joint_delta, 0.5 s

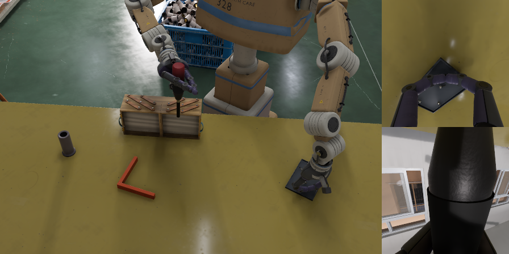R joints 75 10 -85 72 8 -11 -16, 613 103 1120, 64 76 3, -76 64 2, 0, tips 0 24 142, 0 31 157. L joints 85 32 -138 36 -51 39 -117, 453 486 773, -6 -6 -100, 70 -71 0, 0, tips 0 8 130, 0 -6 131. Torso joints 496. Base. Camera 1282 576 1781, -60 -39 -70, -56 83 1

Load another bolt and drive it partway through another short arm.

R505501501503492496504500t512533466i489438477 L527518536526445471466501t500498499i500503499 T498 B500500500
